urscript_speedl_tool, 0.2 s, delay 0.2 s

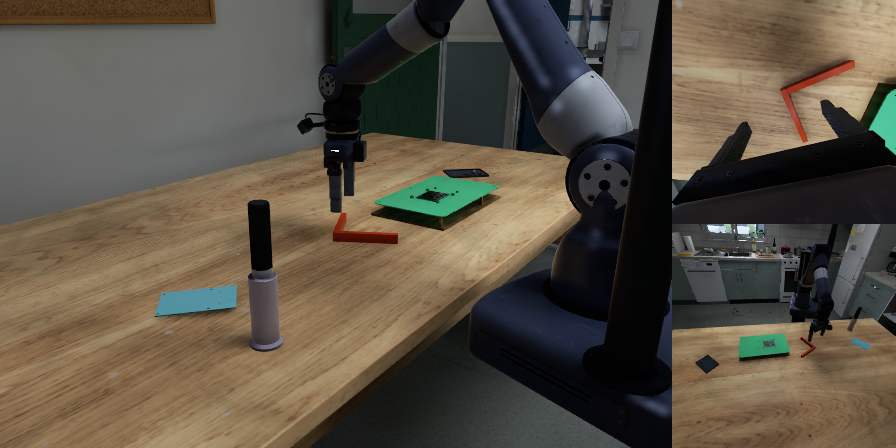R 11 322 1095, 0 100 1, 24 -1 97, 102. Base. Camera 417, 0 33 95, 100 1 0

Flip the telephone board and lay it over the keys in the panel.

speedl(in_tool([0.120, -0.201, 0.005, -0.02, -0.03, -0.28]), a=5)
rq_move(19)
set_base([0.000, 0.000, 0.00])
